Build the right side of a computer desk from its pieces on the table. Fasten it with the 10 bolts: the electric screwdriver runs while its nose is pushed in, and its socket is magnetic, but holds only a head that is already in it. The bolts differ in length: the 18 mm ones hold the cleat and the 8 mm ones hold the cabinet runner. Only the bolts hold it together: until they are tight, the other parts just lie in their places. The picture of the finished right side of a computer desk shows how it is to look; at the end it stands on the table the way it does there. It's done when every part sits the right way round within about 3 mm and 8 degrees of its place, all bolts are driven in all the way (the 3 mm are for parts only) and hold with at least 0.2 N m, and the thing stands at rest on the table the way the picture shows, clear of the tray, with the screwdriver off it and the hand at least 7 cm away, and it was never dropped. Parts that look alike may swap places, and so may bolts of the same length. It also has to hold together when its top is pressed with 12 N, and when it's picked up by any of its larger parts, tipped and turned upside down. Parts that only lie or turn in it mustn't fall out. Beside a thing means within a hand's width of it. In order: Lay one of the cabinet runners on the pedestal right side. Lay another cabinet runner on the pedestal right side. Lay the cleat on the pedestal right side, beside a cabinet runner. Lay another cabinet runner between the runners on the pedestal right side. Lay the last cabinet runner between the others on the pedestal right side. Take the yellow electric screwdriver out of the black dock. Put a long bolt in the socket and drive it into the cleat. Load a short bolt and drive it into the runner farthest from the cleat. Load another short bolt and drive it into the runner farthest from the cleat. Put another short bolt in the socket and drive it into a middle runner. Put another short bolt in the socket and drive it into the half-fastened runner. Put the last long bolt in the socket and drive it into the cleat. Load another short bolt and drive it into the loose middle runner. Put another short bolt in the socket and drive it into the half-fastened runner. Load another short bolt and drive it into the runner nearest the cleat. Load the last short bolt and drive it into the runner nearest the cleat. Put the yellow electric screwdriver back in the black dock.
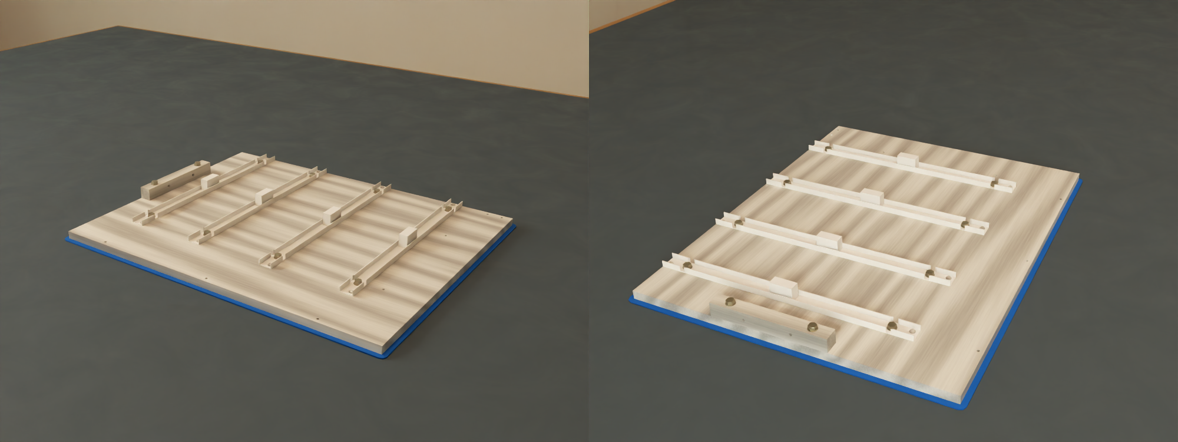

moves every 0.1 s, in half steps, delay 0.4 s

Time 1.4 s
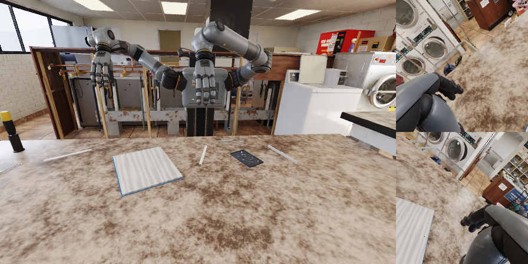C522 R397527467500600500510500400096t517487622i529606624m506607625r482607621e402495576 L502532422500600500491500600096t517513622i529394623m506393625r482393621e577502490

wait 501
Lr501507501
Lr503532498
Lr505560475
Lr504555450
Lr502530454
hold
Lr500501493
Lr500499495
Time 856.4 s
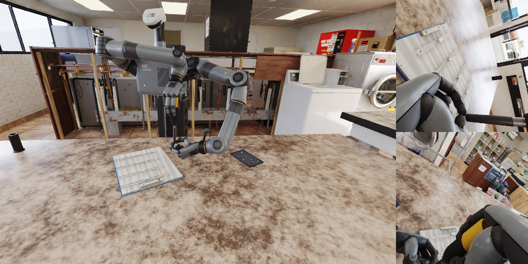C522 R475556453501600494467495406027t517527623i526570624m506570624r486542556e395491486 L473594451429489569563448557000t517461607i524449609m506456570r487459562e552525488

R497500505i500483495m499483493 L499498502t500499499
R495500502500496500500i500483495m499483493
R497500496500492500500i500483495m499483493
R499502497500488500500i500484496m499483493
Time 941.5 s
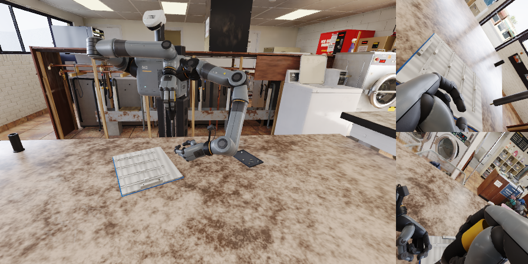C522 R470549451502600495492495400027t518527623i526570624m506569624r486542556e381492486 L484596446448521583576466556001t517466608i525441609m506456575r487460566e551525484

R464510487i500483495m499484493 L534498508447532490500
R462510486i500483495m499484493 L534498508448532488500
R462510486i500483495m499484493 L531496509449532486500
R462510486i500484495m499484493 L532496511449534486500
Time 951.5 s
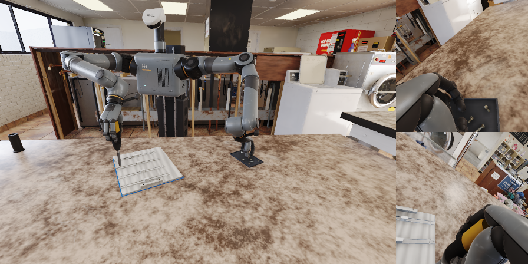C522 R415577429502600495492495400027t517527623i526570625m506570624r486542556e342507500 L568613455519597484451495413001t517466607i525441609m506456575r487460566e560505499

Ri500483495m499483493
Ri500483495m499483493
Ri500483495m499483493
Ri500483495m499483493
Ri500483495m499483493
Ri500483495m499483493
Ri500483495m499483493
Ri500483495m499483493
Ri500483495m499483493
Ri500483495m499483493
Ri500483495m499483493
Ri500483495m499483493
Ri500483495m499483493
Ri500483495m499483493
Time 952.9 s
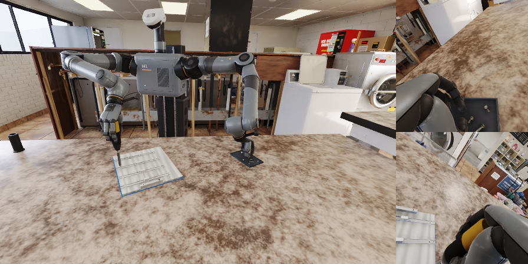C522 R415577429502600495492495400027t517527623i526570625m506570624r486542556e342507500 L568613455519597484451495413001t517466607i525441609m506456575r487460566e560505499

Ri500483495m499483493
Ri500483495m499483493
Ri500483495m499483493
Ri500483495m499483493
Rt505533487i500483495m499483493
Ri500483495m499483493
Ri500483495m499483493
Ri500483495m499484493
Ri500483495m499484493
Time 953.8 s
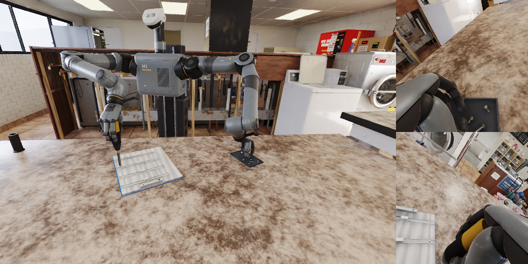C522 R415577429502600495492495400027t517527623i526570625m506570624r486542556e342507500 L568613455519597484451495413001t517466607i525441609m506456575r487460566e560505499

Ri500483495m499484494
Ri500483495m499484494
Ri500483495m499484494
Ri500483495m499484494
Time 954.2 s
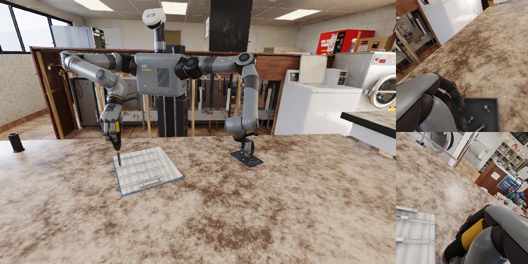C522 R415577429502600495492495400027t517527623i526570625m506570624r486542556e342507500 L568613455519597484451495413001t517466607i525441609m506456575r487460566e560505499

Ri500483495m499484494
Ri500483495m499484494
R499498502i500483495m499484494
R499502502i500483495m499484494
R499506502i500483495m499484494
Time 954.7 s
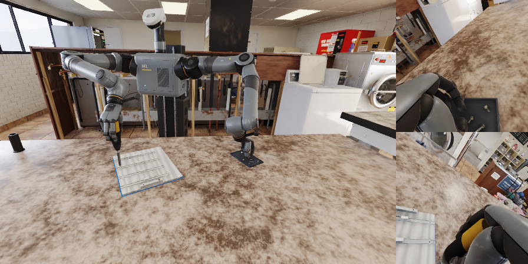C522 R415577429502600495492495400027t517527623i526570625m506570624r486542556e342507500 L568613455519597484451495413001t517466607i525441609m506456575r487460566e560505499

R499506502i500483495m499484494
R499506502i500483495m499484494
R499504502i500483495m499484493
R499502502i500483495m499484493
R501502503i500483495m499484494
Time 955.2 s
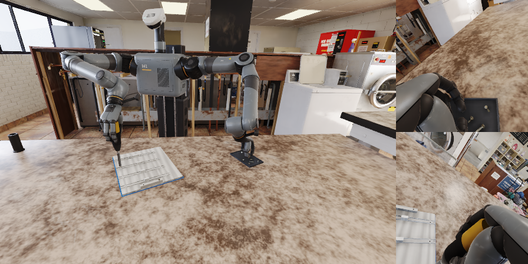C522 R415578429502600495492495400027t517527623i526570625m506570624r486542556e342507500 L568613455519597484451495413001t517466607i525441609m506456575r487460566e560505499

R502502501i500483495m499484494
R500502500i500483495m499484494
R500502500i500483495m499484494
R499504502i500483495m499484494
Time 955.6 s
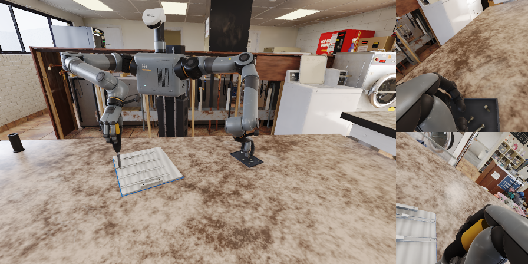C522 R415580429502600495492495400027t517527623i526570625m506570624r486542556e342508500 L568613455519597484451495413001t517466607i525441609m506456575r487460566e560505499

R499506502i500483495m499484494
R498498499i500483495m499484494
Ri500483495m499484494
R500498500i500483495m499484494
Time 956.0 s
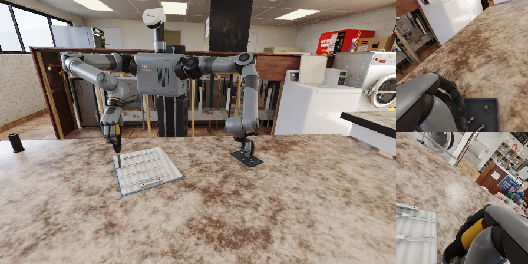C522 R415580429502600495492495400027t517527623i526570625m506570624r486542556e342508500 L568613455519597484451495413001t517466607i525441609m506456575r487460566e560505499

Ri500483495m499484494
Ri500483495m499484494
Ri500483495m499484494
Ri500483495m499484494
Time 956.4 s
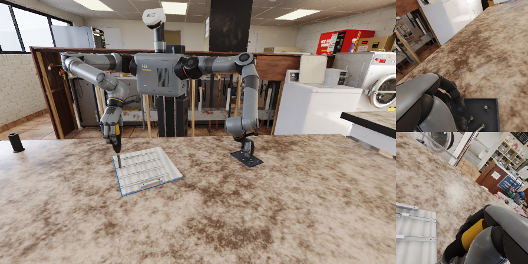C522 R415580429502600495492495400027t517527623i526570625m506570624r486542556e342508500 L568613455519597484451495413001t517466607i525441609m506456575r487460566e560505499

Ri500483495m499484494
Ri500483495m499484494
Rt504533487i500483495m499484494
Ri500483495m499484494
Ri500483495m499484494
Ri500483495m499484494
Ri500483495m499484494
Ri500483495m499484494
Ri500483495m499484494
Ri500483495m499484494
Ri500483495m499484494
Ri500483495m499484494
Ri500483495m499484494
Ri500483495m499484494
Ri500483495m499484494
Ri500483495m499484494
Ri500483495m499484494
Ri500483495m499484494
Ri500483495m499484494
Ri500483495m499484494
Ri500483495m499484494
Ri500483495m499484494
Ri500483495m499484494
Ri500483495m499484494
Ri500483495m499484494
Ri500483495m499484494
Ri500483495m499484494
Ri500483495m499484494
Ri500483495m499484494
Ri500483495m499484494
Ri500483495m499484494
Ri500483495m499484494
Ri500483495m499484494
Ri500483495m499484494
Ri500483495m499484494
Ri500483495m499484494
R497498501i500483495m499484494
R496496500i500483495m499484494
R496496500i500483495m499484494
R496496500i500483494m499484493
R500498500i500483494m499484493
R508498502i500483495m499484493
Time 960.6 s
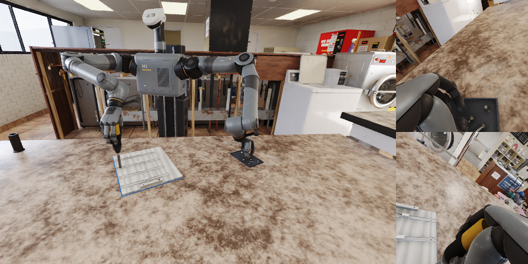C522 R415580429502600495492495400027t517527623i526570625m506570624r486542556e342508500 L568613455519597484451495413001t517466607i525441609m506456575r487460566e560505499

Ri500483495m499484494
R498498504i500483495m499484494
R495498502i500483495m499484494
R502498496i500483495m499484494
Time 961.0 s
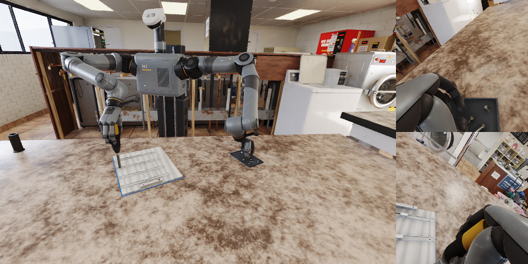C522 R415580429502600495492495400027t517527623i526570624m506569624r486542556e342508500 L568613455520597484451495413001t517466607i525441609m506456575r487460566e560505499

R505498498i500483495m499484494
R502498505i500483495m499484494
R496498505i500483495m499484494
R495498497i500483495m499484494
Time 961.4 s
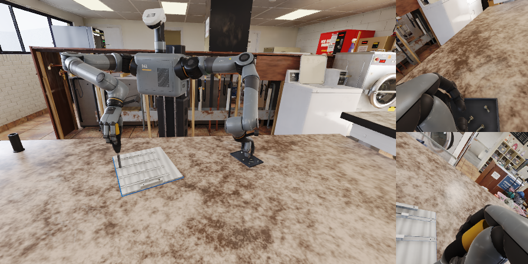C522 R415580429502600495492495400027t517527623i526570624m506570624r486542556e342508500 L568613455520597484451495413001t517466607i525441609m506456575r487460566e560505499

R500496496i500483495m499484494
R505496503i500483495m499484493
R505496504i500483495m499484493
R496496500500500500500i500483495m499484493
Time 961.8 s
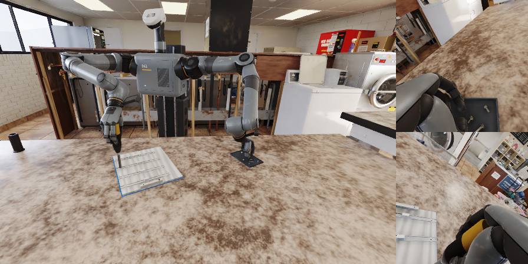C522 R415580429501600495492495400027t517527623i526570624m506570624r486542556e342508500 L568613455519597484451495413001t517466607i525441609m506456575r487460566e560505499

R495496497i500483495m499484494
R503498499i500483495m499484494
R508498502i500483495m499484494
R501498503i500483495m499484494
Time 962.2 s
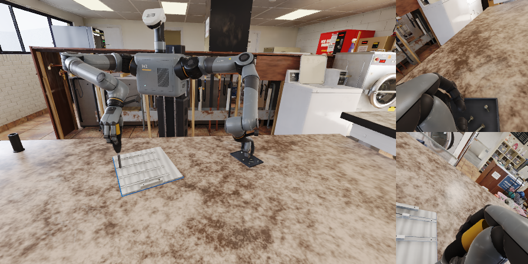C522 R415580429502600495492495400027t517527623i526570624m506569623r486542556e342508500 L568613455519597484451495413001t517466607i525441609m506456575r487460566e560505499

Ri500483495m499484494
Ri500483495m499484494
Ri500483495m499484494
Ri500483495m499484494
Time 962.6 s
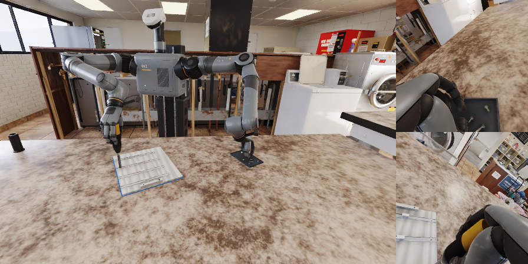C522 R416580429502600496492496400027t517527623i526570624m506569624r486542556e342508500 L568613455520597484451495413001t517466607i525441609m506456575r487460566e560505499

Ri500483495m499484494
Ri500483495m499484494
Ri500483495m499484494
Ri500483495m499484494
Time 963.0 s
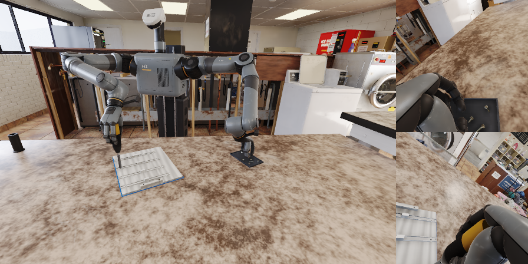C522 R415580429502600496492496400027t517527623i526570624m506569624r486542556e342508500 L568613455519597484451495413001t517466607i525441609m506456575r487460566e560505499

Ri500483496m499484494
Ri500483496m499484494
Ri500483495m499484494
Ri500483495m499484494
R497498501i500483495m499484494
Ri500483495m499484493
Ri500483495m499484493
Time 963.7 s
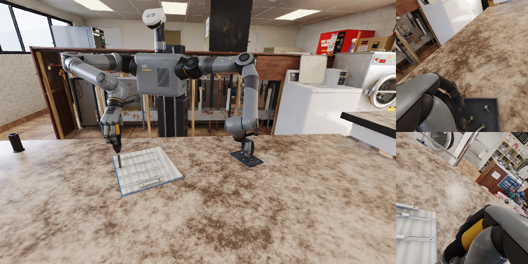C522 R415580429502600495492496400027t517527623i526570625m506570624r486542556e342508500 L568613455519597484451495413001t517466607i525441609m506456575r487460566e560505499

Ri500483495m499484493
Ri500483495m499484494
Ri500483495m499484494
Ri500483495m499484494
Ri500483495m499484494
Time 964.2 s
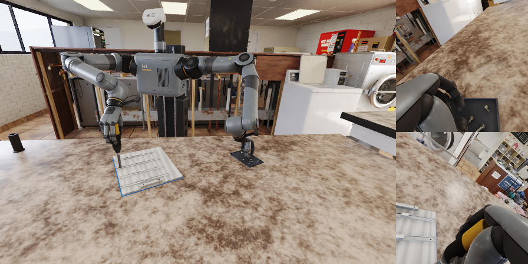C522 R415580429502600496492496400027t517527623i526570624m506570624r486542556e342508500 L568613455519597484451495413001t517466607i525441609m506456575r487460566e560505499

Ri500483495m499484494
Ri500483495m499484493
Ri500483495m499484493
Rt503533487i500483495m499484494
Ri500483495m499484494
Ri500483495m499484494
Ri500483495m499483493
Rt505533487i500483495m499483493
Ri500483495m499483493
Ri500483495m499483493
Ri500483495m499483493
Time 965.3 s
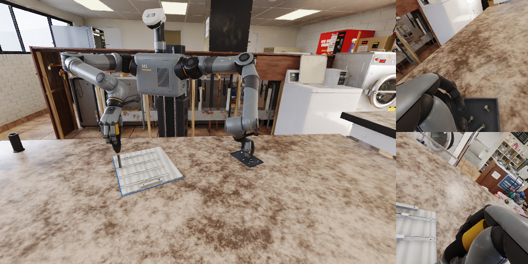C522 R415580429502600495492496400027t516527623i526570624m506570624r486542556e342508500 L568613455519597484451495413001t517466607i525441609m506456575r487460566e560505499

Ri500483495m499483493
Ri500483495m499483493
Ri500483495m499483493
Ri500483495m499483493
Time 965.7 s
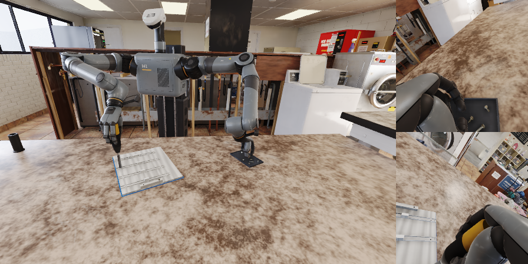C522 R415580429502600495492496400027t516527623i526570624m506570624r486542556e342508500 L568613455519597484451495413001t517466607i525441609m506456575r487460566e560505499

Ri500483495m499483493
Rt505533487i500483495m499483493
Ri500483495m499483493
Ri500483495m499483493
Ri500483495m499483493
Ri500483495m499483493
R500496500i500483495m499483493
R500494500i500483495m499483493
Ri500483495m499483493
R497494501i500483495m499483493
R497496501i500483495m499483493
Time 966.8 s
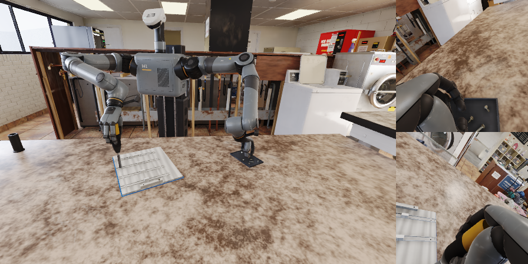C522 R415580429502600495492496400027t517527623i526570624m506570624r486542556e342508500 L568613455519597484451495413001t517466607i525441609m506456575r487460566e560505499

R500498500i500483495m499483493
R500500500i500483495m499483493
R500502500i500483495m499483493
R500502500i500483495m499483493
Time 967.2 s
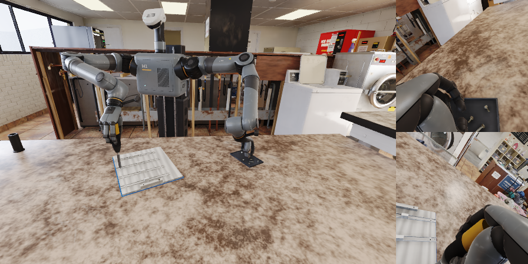C522 R415580429502600496492496400027t517527623i526570624m506570624r486542556e342508500 L568613455519597484451495413001t517466607i525441609m506456575r487460566e560505499

R500502500i500483495m499483493
R499504502i500483495m499483493
R499506502i500483495m499483493
R500498500i500483495m499484493
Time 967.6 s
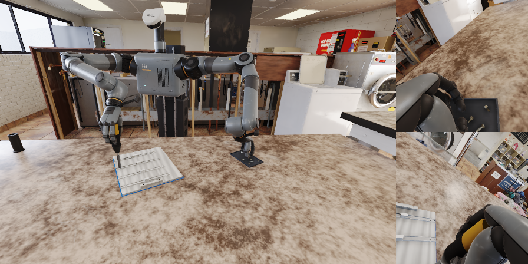C522 R415580429502600496492496400027t517527623i526570624m506570624r486542556e342508500 L568613455519597484451495413001t517466607i525441609m506456575r487460566e560505499

Ri500483495m499484493
Rt505533487i500483495m499484494
Ri500483495m499484494
Ri500483495m499484494
